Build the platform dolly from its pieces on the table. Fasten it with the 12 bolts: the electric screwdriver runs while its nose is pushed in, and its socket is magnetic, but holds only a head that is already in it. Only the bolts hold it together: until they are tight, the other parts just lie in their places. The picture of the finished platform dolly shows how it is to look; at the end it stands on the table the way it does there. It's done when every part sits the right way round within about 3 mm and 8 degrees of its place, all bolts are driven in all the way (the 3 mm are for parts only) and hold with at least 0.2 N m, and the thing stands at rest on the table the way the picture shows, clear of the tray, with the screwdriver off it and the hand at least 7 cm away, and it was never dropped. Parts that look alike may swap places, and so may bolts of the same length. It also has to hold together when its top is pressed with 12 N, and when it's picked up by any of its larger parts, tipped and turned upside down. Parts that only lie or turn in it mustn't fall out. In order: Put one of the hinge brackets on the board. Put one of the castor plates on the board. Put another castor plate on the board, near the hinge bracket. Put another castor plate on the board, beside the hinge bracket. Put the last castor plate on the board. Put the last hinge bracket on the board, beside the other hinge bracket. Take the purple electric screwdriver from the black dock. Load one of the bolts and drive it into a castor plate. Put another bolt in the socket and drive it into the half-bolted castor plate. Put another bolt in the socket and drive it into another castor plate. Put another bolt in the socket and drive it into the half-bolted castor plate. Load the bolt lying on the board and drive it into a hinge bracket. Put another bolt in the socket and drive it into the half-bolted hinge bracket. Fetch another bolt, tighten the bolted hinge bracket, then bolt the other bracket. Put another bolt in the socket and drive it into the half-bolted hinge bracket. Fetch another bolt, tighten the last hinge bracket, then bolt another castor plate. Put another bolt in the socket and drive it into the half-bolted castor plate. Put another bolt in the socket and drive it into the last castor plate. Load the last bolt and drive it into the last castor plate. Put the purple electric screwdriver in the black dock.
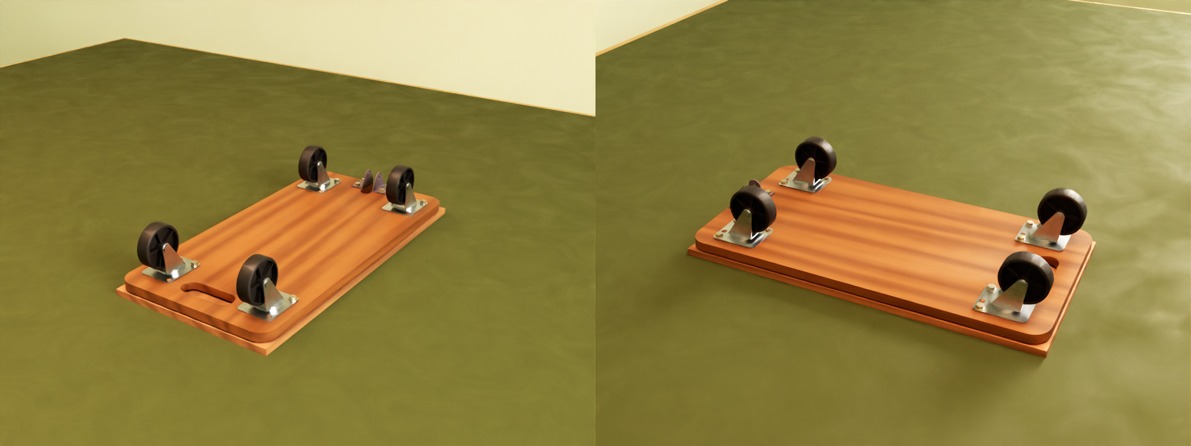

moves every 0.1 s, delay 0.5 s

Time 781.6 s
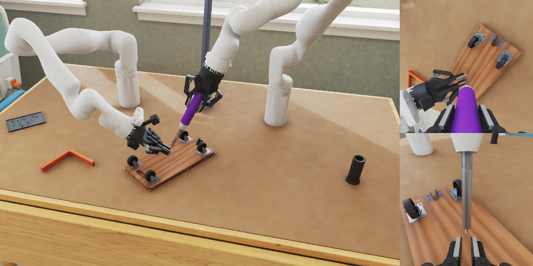C535 R473705511576564510513499401012e357614543 L498661515456590495588542477037e605562525

R474489507512510504500 L521489512502500480500e465482523
R472490510515514506500 L520493510502500483500e469487518
R472490511516516507500 L516501508501500487500
R472491512517517507500 L511512505501500491500
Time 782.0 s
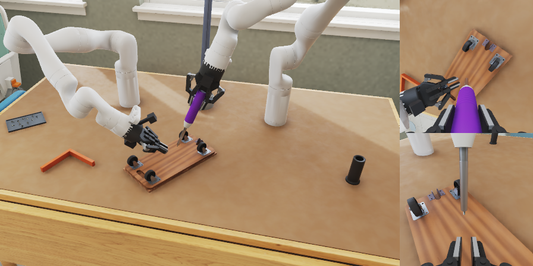C535 R469703511576564510513500401012e355612545 L501659517465593496591534478037e603560526

R471492512517517507500 L505519503501500495500
R470493512516517508500 L503521501
R471493512516517508500 L501518501
R471494513516518507500 L500513501
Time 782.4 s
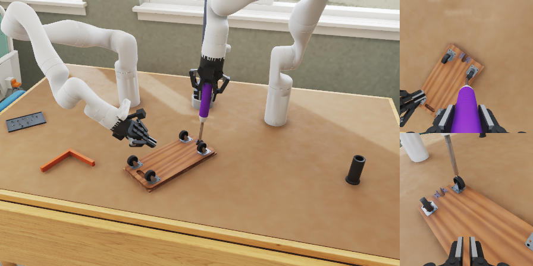C535 R459698514573567509497516401008e353601554 L509656521490600500597509478037e590554534

R471496512515518507500 L500508501
R470497512515519507500
R470496512514519507500
R470497513514519507500
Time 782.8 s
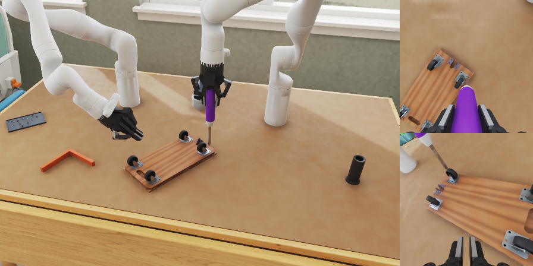C535 R446694519568573508470537412008e356587563 L512663523499600501598501478037e585555531

R471497512514519507500
R471498512514520507500
R471498512513520507500
R470498513513520507500
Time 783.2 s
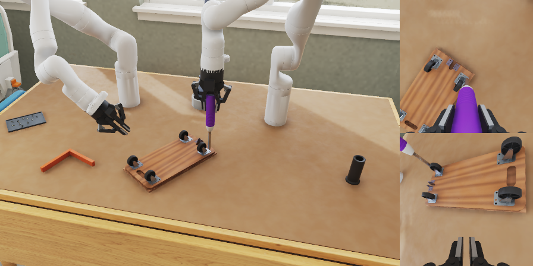C535 R434692524562578507444551435008e360576571 L512667523499600501598501478037e584556529

R471498513512520507500
R471499512512520508500
R471499512512521507500
R471499512511521507500
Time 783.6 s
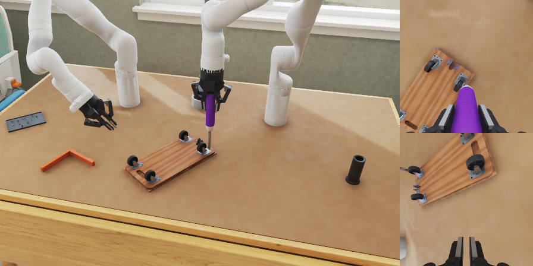C535 R421691530556582506424555465008e366568578 L512667523499600501598501478037e584556529

R471500512510521507500
R471500512510521507500
R470501512510522507500
R470501512510522507500
